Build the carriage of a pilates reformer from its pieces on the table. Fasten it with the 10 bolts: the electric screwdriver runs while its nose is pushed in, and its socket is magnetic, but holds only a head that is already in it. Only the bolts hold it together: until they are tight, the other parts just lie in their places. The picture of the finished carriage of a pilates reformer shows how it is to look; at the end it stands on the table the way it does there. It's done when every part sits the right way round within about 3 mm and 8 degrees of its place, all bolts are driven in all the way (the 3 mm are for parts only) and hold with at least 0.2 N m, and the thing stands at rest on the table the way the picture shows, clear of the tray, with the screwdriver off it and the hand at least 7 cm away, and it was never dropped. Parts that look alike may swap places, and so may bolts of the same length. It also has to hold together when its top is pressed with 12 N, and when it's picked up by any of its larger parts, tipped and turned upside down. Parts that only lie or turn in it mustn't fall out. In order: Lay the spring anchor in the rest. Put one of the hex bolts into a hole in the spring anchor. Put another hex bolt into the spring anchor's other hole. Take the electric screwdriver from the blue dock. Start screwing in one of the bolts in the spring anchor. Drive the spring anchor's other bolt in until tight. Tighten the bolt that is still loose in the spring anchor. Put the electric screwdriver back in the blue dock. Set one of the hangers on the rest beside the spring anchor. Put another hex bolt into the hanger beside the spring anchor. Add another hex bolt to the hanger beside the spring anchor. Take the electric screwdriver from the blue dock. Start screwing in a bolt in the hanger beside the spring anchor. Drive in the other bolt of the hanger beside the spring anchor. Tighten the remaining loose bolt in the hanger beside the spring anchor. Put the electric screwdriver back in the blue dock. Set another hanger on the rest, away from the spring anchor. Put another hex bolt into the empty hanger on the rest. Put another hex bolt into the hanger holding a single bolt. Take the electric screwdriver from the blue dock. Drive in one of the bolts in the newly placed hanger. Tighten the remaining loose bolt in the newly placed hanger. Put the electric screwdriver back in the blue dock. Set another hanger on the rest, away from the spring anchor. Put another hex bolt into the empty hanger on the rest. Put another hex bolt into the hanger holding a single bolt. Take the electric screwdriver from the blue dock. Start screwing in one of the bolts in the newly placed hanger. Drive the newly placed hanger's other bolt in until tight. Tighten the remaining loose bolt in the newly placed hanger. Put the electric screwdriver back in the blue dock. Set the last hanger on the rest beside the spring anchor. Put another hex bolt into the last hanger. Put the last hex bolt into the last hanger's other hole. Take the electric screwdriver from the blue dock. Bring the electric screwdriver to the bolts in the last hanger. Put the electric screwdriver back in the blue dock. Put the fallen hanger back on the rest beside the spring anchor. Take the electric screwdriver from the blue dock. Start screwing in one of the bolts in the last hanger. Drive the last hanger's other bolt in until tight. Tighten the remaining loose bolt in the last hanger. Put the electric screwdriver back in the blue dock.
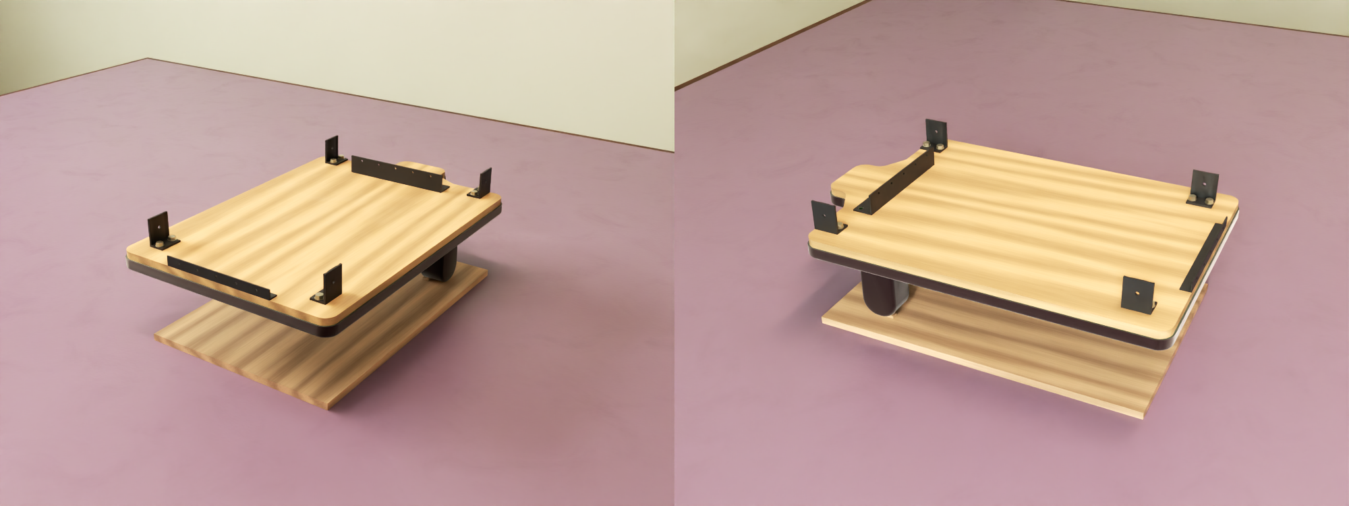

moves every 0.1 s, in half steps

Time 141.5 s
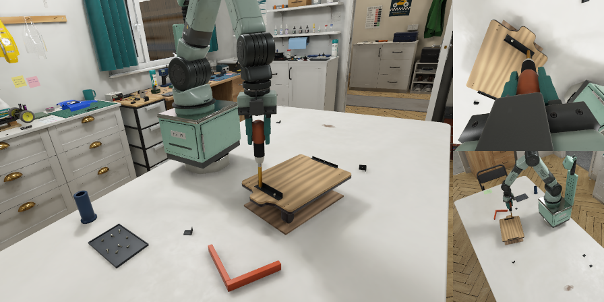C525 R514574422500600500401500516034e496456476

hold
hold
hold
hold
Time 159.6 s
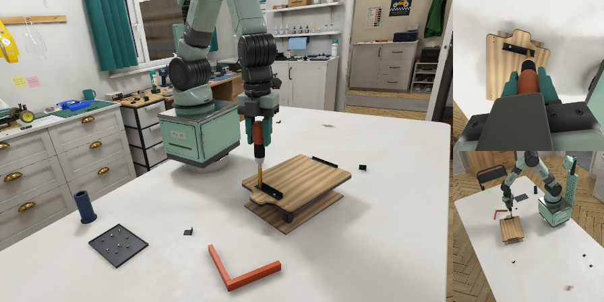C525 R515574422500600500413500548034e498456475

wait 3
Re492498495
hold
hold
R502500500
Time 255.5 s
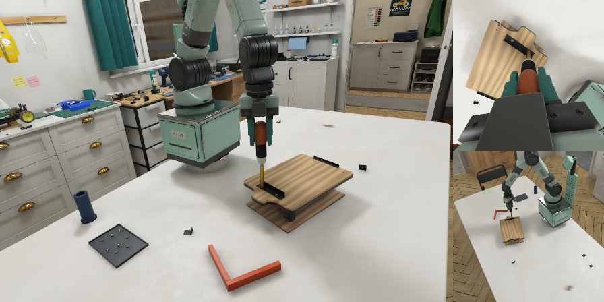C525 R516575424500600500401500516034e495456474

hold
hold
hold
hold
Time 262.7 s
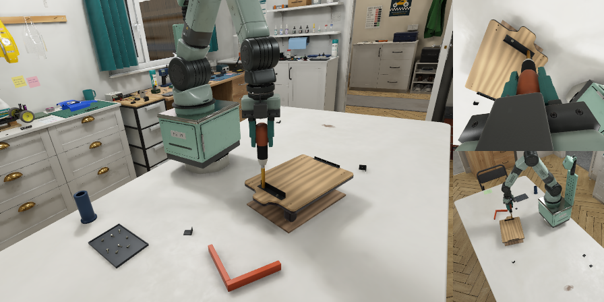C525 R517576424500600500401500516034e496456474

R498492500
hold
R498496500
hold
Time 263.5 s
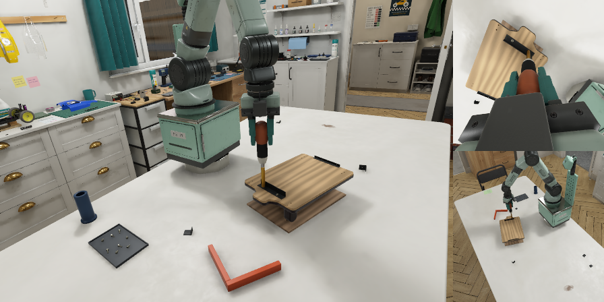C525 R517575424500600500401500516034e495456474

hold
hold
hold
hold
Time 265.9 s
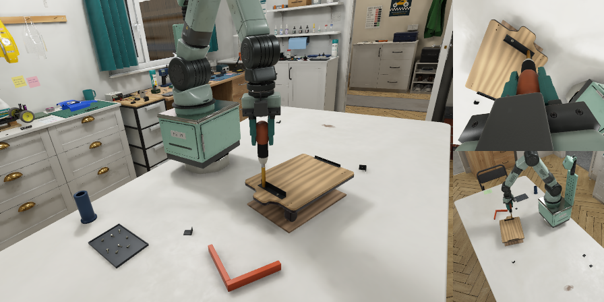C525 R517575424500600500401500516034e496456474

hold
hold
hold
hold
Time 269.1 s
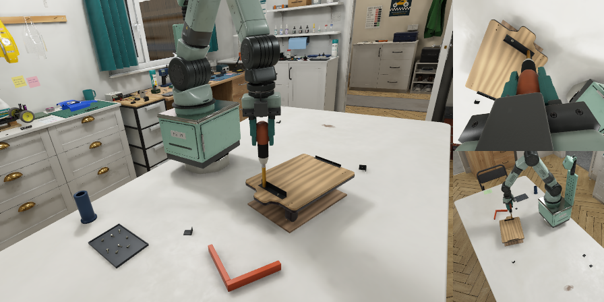C525 R517575424501600500401501516034e496456474

hold
hold
hold
hold
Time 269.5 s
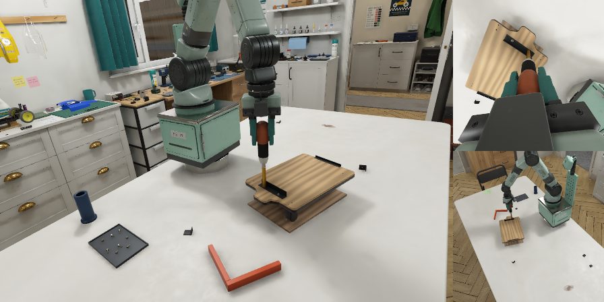C525 R517575424501600500401501516034e496456474

hold
hold
hold
hold
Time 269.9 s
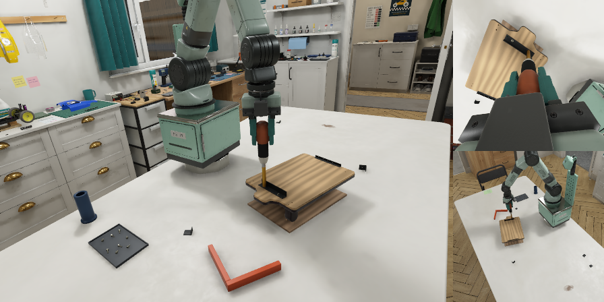C525 R517575424501600500401501516034e496456474

hold
hold
hold
hold
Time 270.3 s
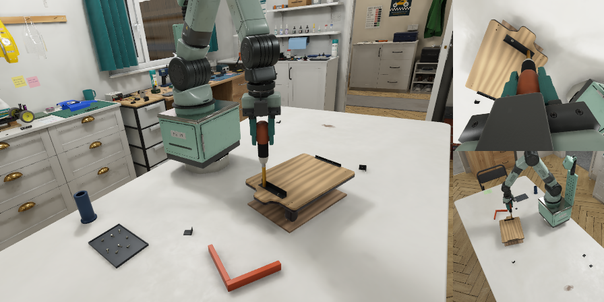C525 R517575424501600500401501516034e496456474

hold
hold
hold
R500502500
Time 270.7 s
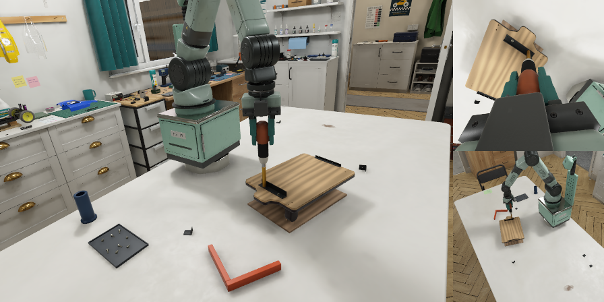C525 R517575424501600500401501516034e496456474

R500508500
R502514500
R502514500
hold
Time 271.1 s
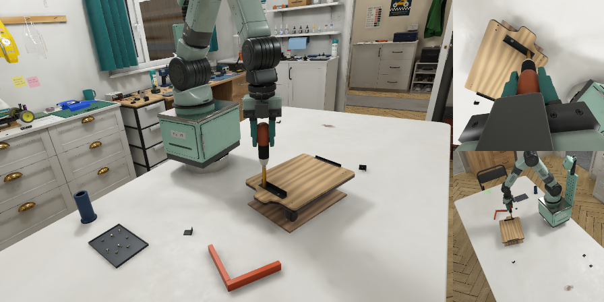C525 R518576424500600500401500516034e497457474

hold
hold
R498498502
R498490502
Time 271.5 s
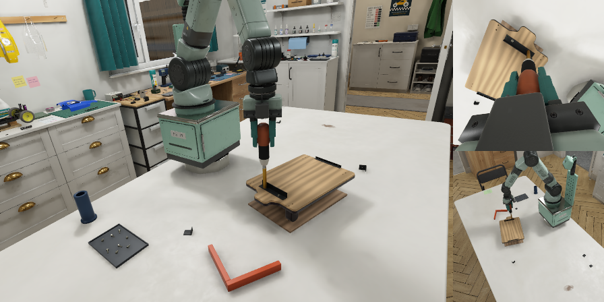C525 R518576424500600500401500516034e496457474

hold
R500494500
hold
hold
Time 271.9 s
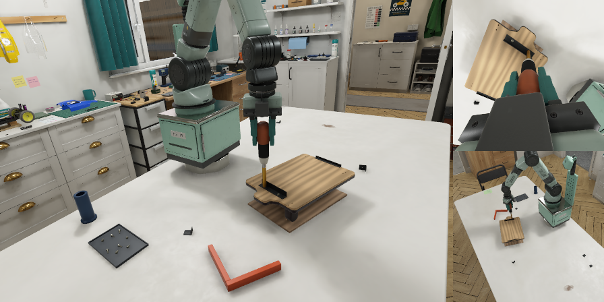C525 R518575424500600500401500516034e496456474

hold
hold
hold
hold
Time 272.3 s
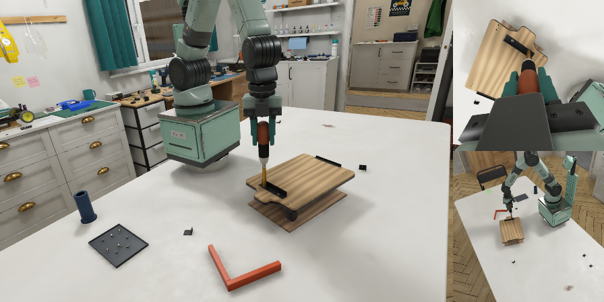C525 R518575424500600500401500516034e496456474

hold
hold
hold
hold
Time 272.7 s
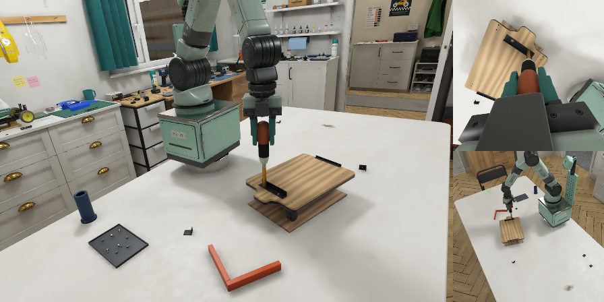C525 R518575424500600500401500516034e496456474

hold
hold
hold
hold
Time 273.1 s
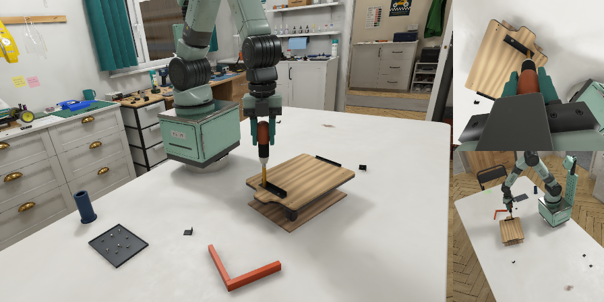C525 R518575424500600500401500516034e496456475

hold
hold
hold
hold
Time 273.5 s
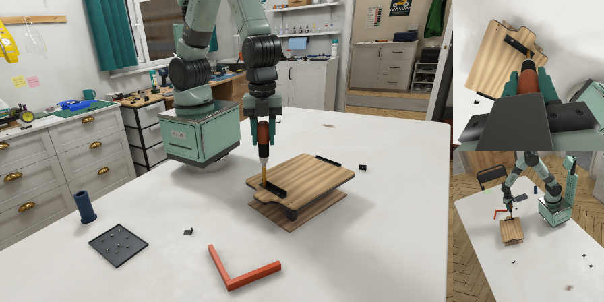C525 R518575424500600500401500516034e496456475

hold
R500508500
R500514500
hold
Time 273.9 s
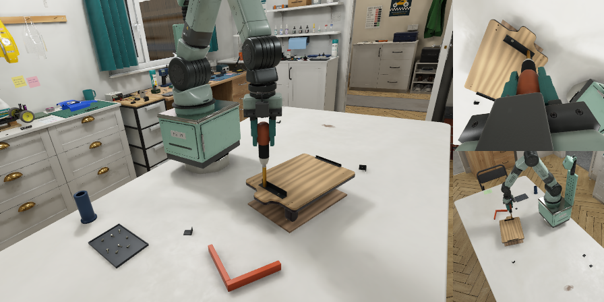C525 R518576424500600500401500516034e497457474

R500506500
R500498502
R498492502
hold
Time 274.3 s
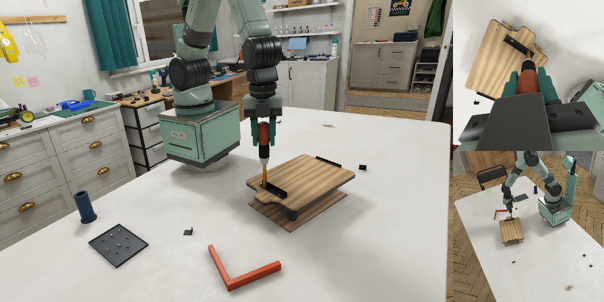C525 R518576424500600500401500516034e496456474

hold
R500496500
hold
hold
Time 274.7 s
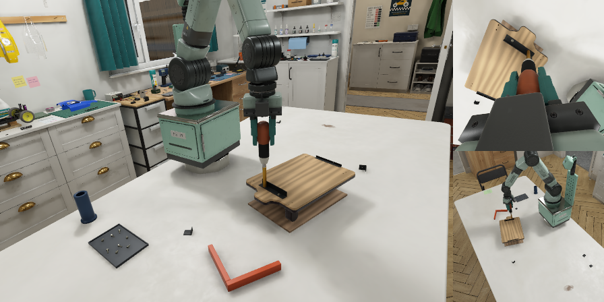C525 R518575424500600500401500516034e496456475

hold
hold
hold
hold
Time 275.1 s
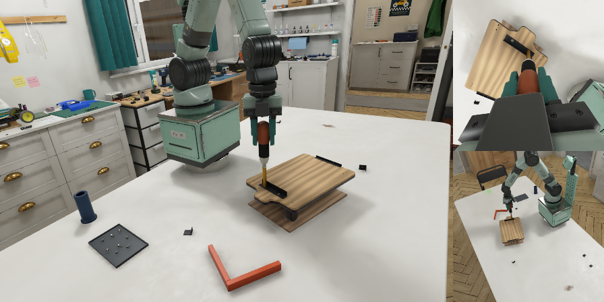C525 R518575424500600500401500516034e496456475

hold
hold
hold
hold
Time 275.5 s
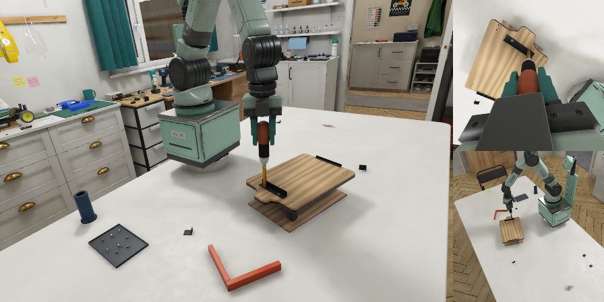C525 R518575424500600500401500516034e496456475

hold
hold
hold
hold
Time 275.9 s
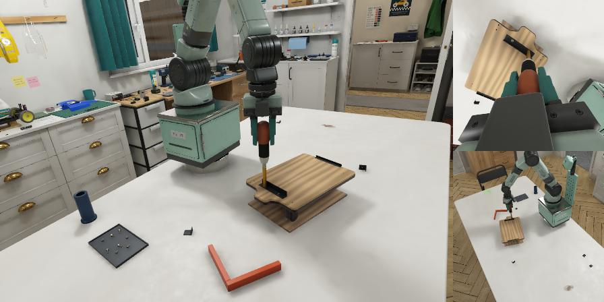C525 R518575424500600500401500516034e496456475

hold
R500502500
R500508500
R500514500
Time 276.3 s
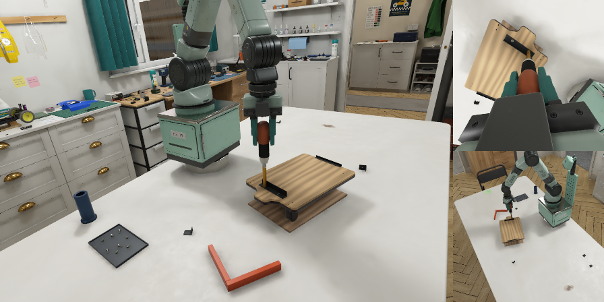C525 R518576424500600500401500516034e496456474

hold
R500504500
R500496502
R500492502
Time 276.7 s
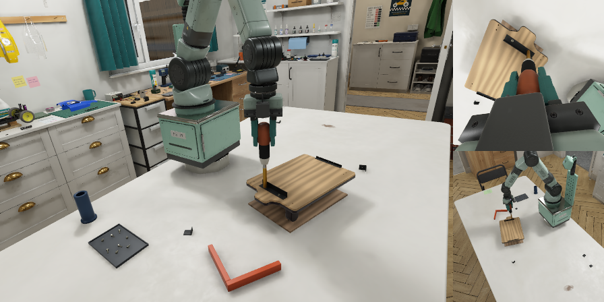C525 R518576424500600500401500516034e497457474

hold
hold
R500496500
hold
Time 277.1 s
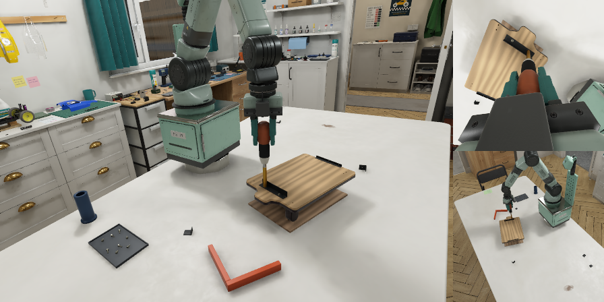C525 R518575424500600500401500516034e496456475

hold
hold
hold
hold
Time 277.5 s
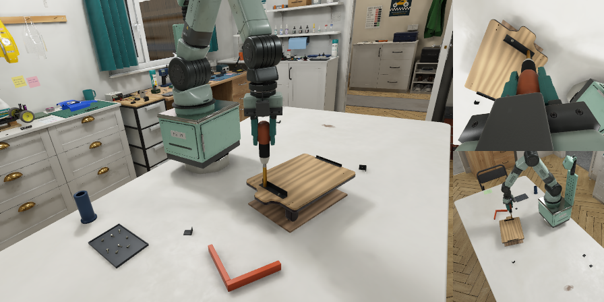C525 R518575424500600500401500516034e496456475

hold
hold
hold
hold
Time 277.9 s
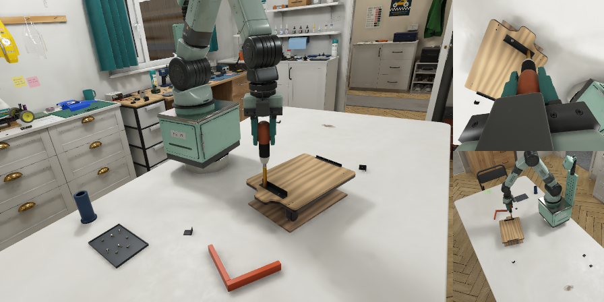C525 R518575424500600500401500516034e496456475

hold
hold
hold
hold
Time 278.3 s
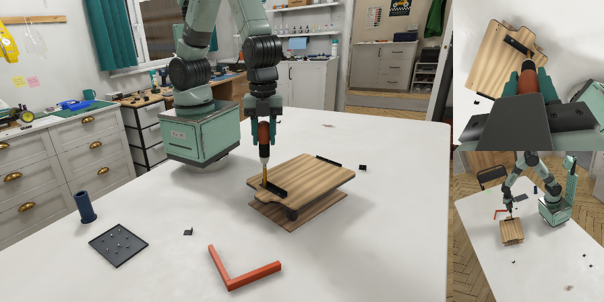C525 R518575424500600500401500516034e496456475

hold
hold
hold
R500504500
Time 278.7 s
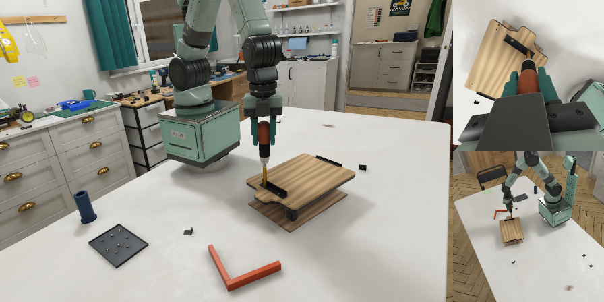C525 R518575424500600500401500516034e496456475

R500510500
R500512500
hold
R500500500
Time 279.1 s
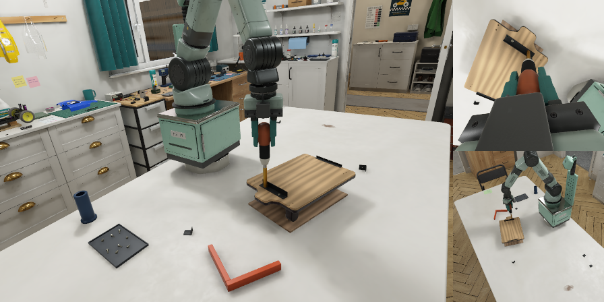C525 R518576424500600500401500516034e497457474

R498494500
R498492500
hold
hold
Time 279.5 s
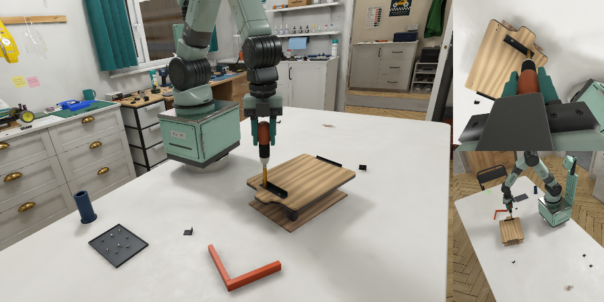C525 R518576424500600500401500516034e496456474

hold
hold
hold
hold
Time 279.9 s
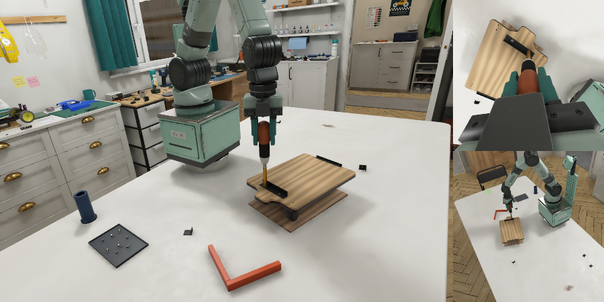C525 R518575424500600500401500516034e496456474

hold
hold
hold
hold
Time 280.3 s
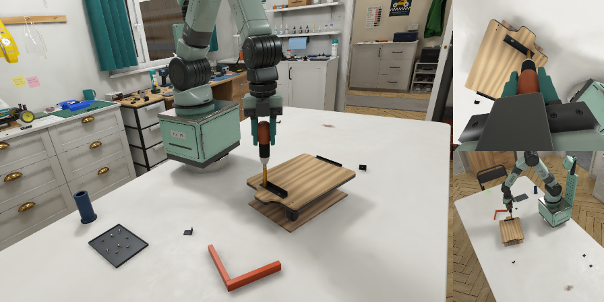C525 R518575424500600500401500516034e496456474

hold
hold
hold
hold
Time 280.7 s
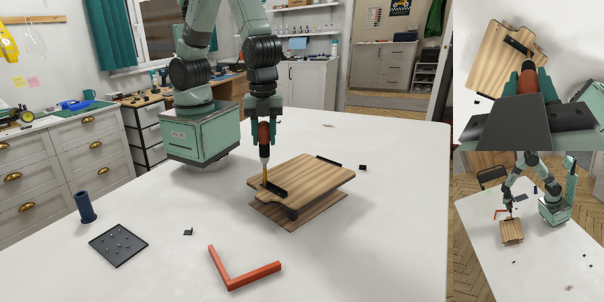C525 R518575424500600500401500516034e496456474

hold
hold
hold
R500502500
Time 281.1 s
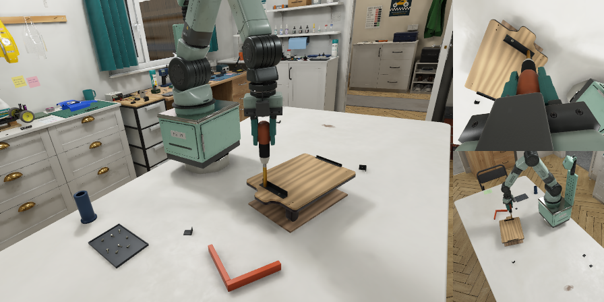C525 R518575424500600500401500516034e496456474

R500510500
R500512500
hold
R500502502
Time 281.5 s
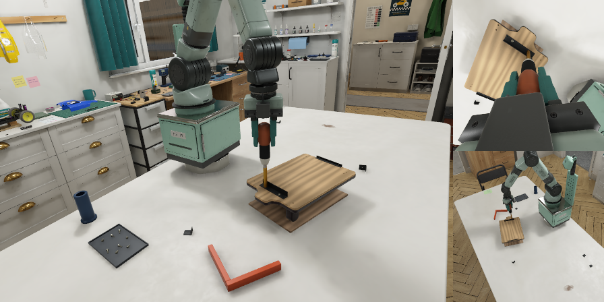C525 R518576424500600500401500516034e497457474

R500496502
R498492500
R498494500
hold
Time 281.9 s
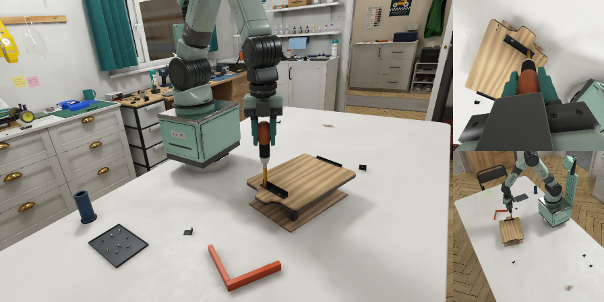C525 R518575424500600500401500516034e496456474

hold
hold
hold
hold
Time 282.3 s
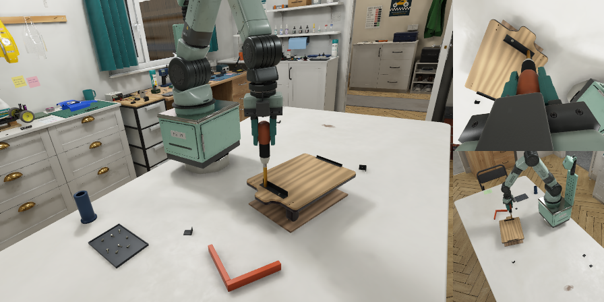C525 R518575424500600500401500516034e496456474

hold
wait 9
R500500500
R500506500
R500514500
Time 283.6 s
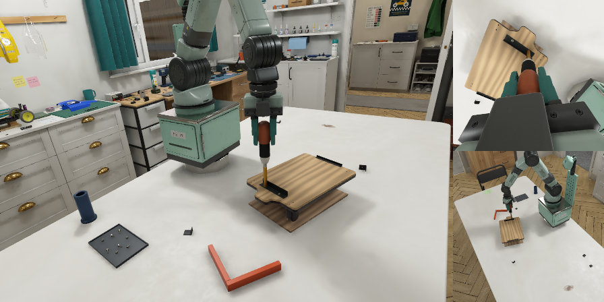C525 R518575424500600500401500516034e497456474

hold
R500506500
R500496500
R500492500
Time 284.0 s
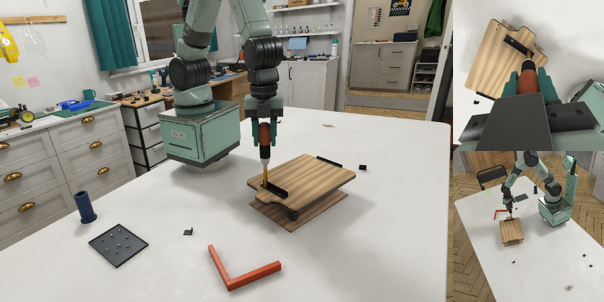C525 R519576424500600500401500516034e497457474

R498494500
R498494500
hold
hold
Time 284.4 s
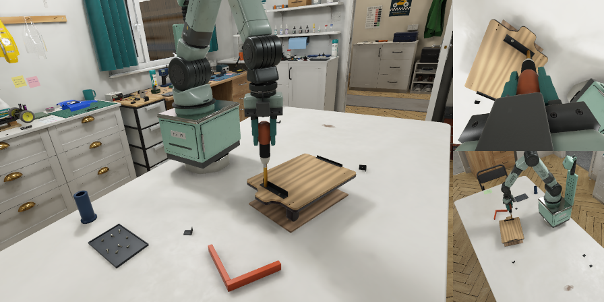C525 R518575424500600500401500516034e496456474

hold
hold
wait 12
R500500500
R500506500
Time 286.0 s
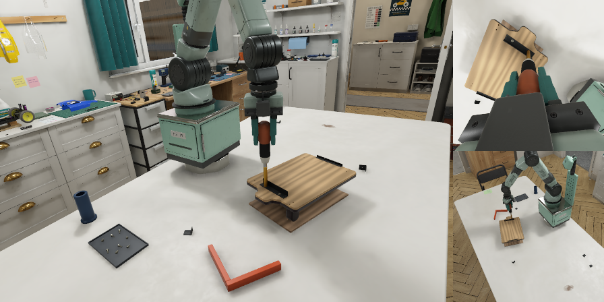C525 R519575424500600500401500516034e496456474

R500512500
R500514500
R500508500
R500500500
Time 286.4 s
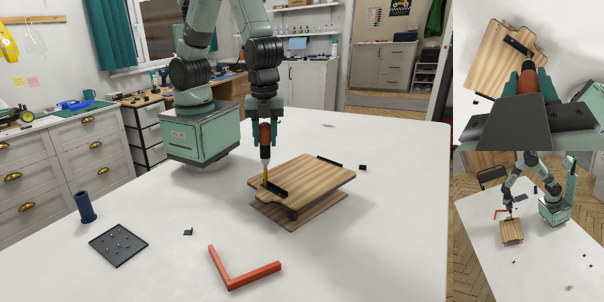C525 R519576424500600500401500516034e497457474

R498492500
R498494500
hold
R500496500
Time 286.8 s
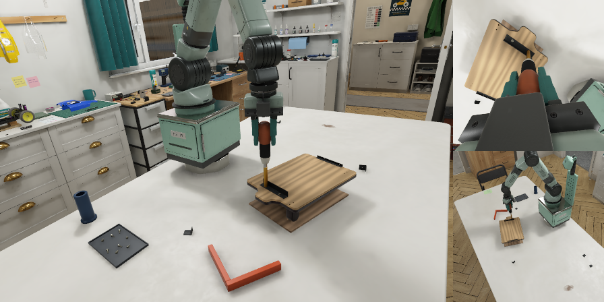C525 R519575424500600500401500516034e497456474

hold
hold
hold
hold
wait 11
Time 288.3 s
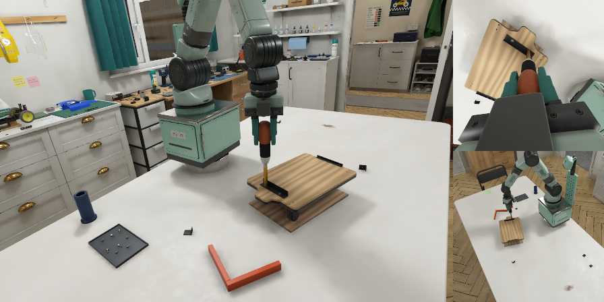C525 R519575424500600500401500516034e497456475

hold
R500498500
R500496500
R500496500500496502500
R500494500500494502500
hold
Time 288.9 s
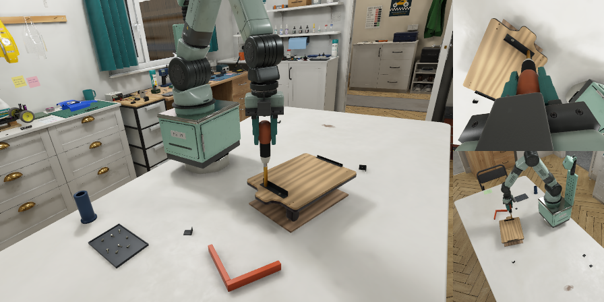C525 R519575424499600500401500514034e497456475

R500494500500500500500
R500496500500504500500
R500498500500504500500
hold
